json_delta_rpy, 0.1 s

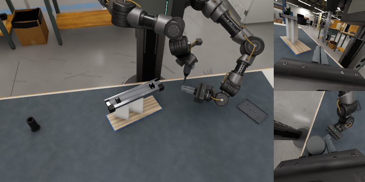R 435 211 291, -37 37 -85, 71 71 0, 37. L 440 213 108, -26 -97 0, -97 26 0, 2. Base. Camera 1267 30 1099, -62 -6 -78, -10 99 1

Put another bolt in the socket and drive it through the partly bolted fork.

{"right": {"grip": 0.25}, "left": {"grip": 0.00}}
